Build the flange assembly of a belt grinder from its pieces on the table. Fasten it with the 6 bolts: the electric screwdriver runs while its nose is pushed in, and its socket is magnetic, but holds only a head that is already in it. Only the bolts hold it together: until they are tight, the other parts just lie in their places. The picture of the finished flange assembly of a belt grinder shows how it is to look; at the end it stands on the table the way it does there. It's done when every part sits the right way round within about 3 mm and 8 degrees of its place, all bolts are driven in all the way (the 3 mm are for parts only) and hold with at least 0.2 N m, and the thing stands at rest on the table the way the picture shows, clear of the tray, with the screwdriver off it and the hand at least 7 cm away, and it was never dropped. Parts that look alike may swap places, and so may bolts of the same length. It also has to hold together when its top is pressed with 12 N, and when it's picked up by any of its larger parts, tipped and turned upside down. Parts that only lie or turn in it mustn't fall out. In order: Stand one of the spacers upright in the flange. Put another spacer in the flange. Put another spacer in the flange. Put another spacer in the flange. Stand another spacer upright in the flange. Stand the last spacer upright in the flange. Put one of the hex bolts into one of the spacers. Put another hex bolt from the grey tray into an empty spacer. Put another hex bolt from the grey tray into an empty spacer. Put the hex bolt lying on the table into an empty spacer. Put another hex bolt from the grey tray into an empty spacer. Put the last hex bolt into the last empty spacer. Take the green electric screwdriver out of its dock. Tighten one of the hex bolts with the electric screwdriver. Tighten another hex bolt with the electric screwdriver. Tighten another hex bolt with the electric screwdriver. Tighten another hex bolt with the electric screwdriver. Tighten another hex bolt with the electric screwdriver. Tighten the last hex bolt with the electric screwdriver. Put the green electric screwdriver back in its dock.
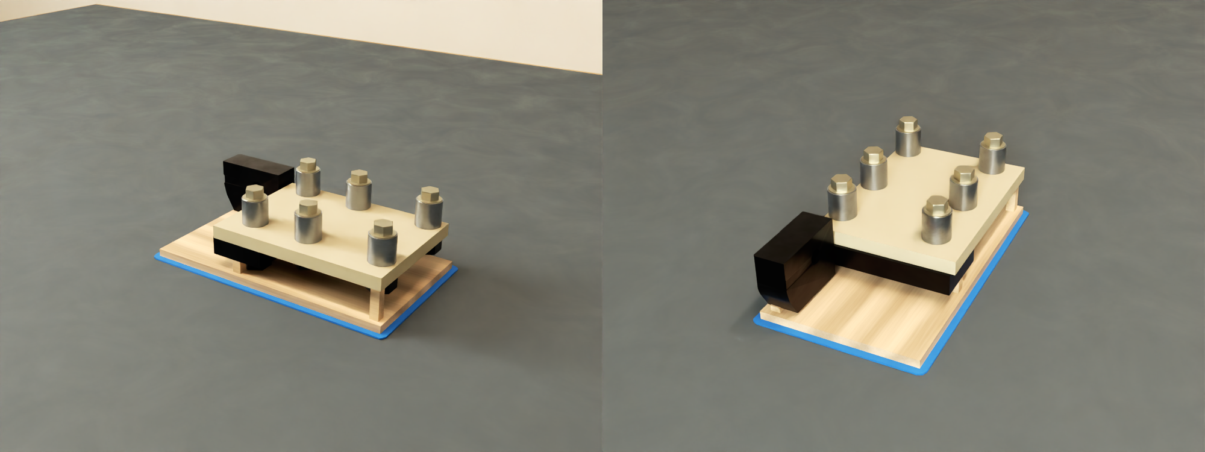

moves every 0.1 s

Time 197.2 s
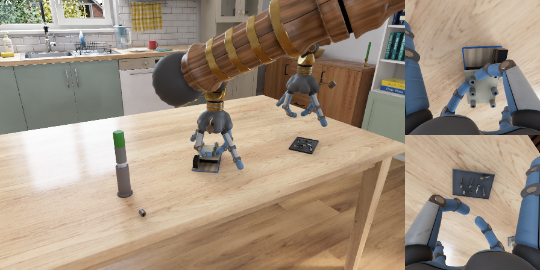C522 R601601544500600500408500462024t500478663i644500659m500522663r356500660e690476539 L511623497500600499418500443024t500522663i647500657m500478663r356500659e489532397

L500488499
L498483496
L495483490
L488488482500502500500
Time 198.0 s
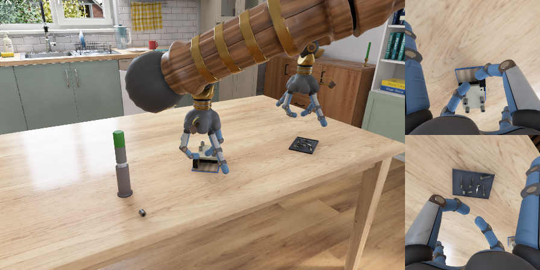C522 R601601544500600500408500462024t500478663i644500659m500522663r356500660e690476539 L498618479500600500413500450024t500522663i646500657m500478663r356500659e480530380

L470502455499507500500
L470501455499507500500
L469502455499507500500
L469503456499507500500e492494461
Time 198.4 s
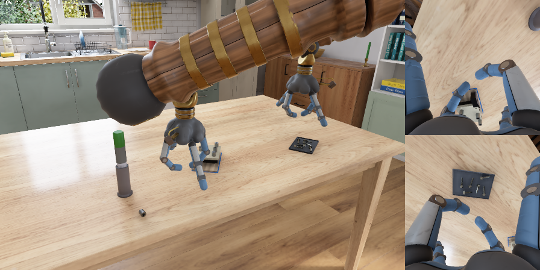C522 R601601544500600500408500462024t500478663i644500659m500522663r356500660e690476539 L485619460499600500408500460024t500522663i646500657m500478663r356500659e475529360

L469502457500506500500
L469502457500506500500
L471503457499507500500e496492464
L471503456499507500500
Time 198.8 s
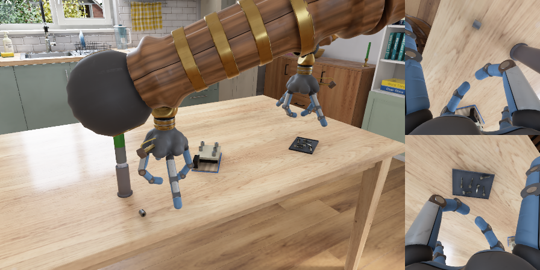C522 R601601544500600500408500462024t500478663i644500659m500522663r356500660e690476539 L472620441499600500405499470024t500522663i646500657m500478663r356500659e472526342

L470501455500506500500
L471501458500506500500
L475501464499505500500e500491475
L480501473499504500500
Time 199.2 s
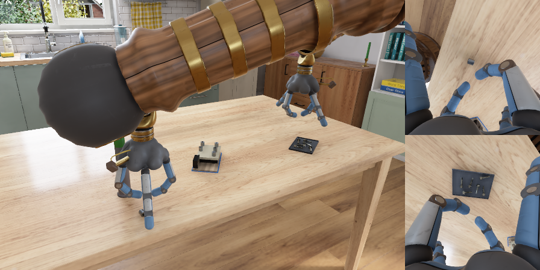C522 R601601544500600500408500462024t500478663i644500659m500522663r356500660e690476539 L460621424500600500402500478024t500522663i646500657m500478663r356500659e473522326

L486501481500503500500
L492501488
hold
L501499499499500500500
